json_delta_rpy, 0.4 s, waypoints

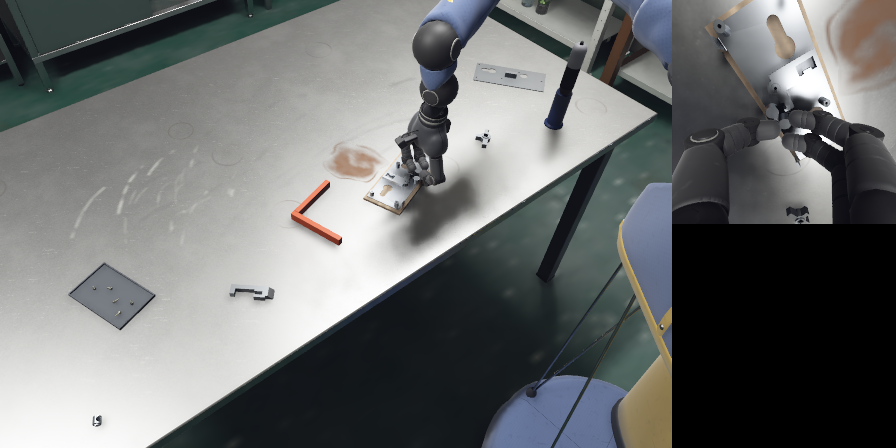R 466 -487 20, 2 -10 -99, 40 -91 10, 4, tips 0 -15 159, 15 14 160, -15 8 159. Base. Camera 684 510 997, -1 -65 -76, -100 2 0

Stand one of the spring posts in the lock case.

{"arm": {"position": {"x": 0.7, "y": 0.1, "z": -3.2}, "grip": 0.00, "thumb": {"thumb_x": 0.0, "thumb_y": 2.1, "thumb_z": -1.3}, "index": {"index_x": 0.0, "index_y": -3.7, "index_z": -0.8}, "middle": {"middle_x": 0.0, "middle_y": 0.3, "middle_z": 0.0}}, "base": {"forward": 0.1, "left": 0.0, "turn_left": 0.0}}
